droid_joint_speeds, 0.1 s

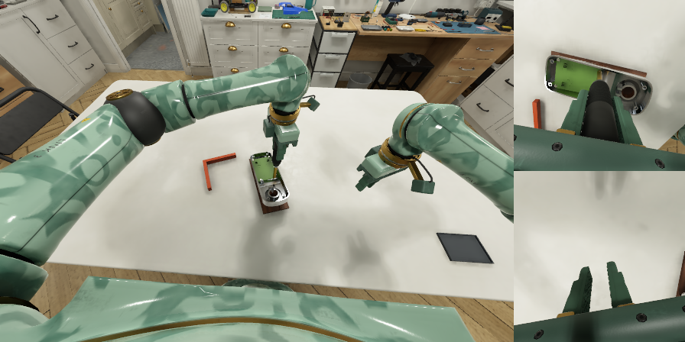R joints 54 56 -47 120 119 -131 75, 422 -281 892, -1 0 -100, -43 90 0, 22. L joints 89 4 -82 78 118 -117 40, 499 -34 925, -1 0 -100, -96 -29 1, 30. Torso joints 286. Base. Camera 160 5 1309, 57 4 -82, 7 -100 0

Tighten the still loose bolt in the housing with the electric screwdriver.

[0.00, -0.01, 0.00, -0.03, -0.01, 0.00, -0.02, 0.80, 0.35, -0.02, 0.03, -0.04, 0.44, -0.18, 0.12, 0.87, 0.001, 0.000, 0.000, 0.00]
